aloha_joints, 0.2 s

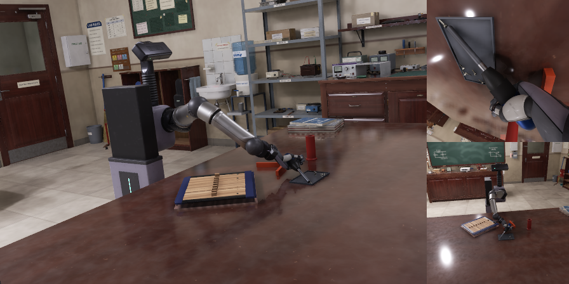R joints 55 131 63 71 46 -40 82, 76 -765 60, 69 -71 12, 25 8 -96, 0, tips 14 41 102, 18 48 103, 4 35 103, -10 46 101. Torso joints 599. Base. Camera -1496 -1586 526, 77 61 -20, 60 -79 -11
[0.953, 2.278, 1.093, 1.232, 0.808, -0.699, 1.434, 0.00, 0.014, 0.041, 0.102, 0.018, 0.048, 0.103, 0.004, 0.035, 0.103, -0.010, 0.046, 0.101, 0.599, 0.000, 0.000, 0.000]

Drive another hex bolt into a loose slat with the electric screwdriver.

[0.956, 2.272, 1.087, 1.225, 0.807, -0.699, 1.434, 0.00, 0.012, 0.049, 0.099, 0.018, 0.042, 0.101, 0.004, 0.031, 0.100, -0.010, 0.046, 0.101, 0.599, 0.000, 0.000, 0.000]
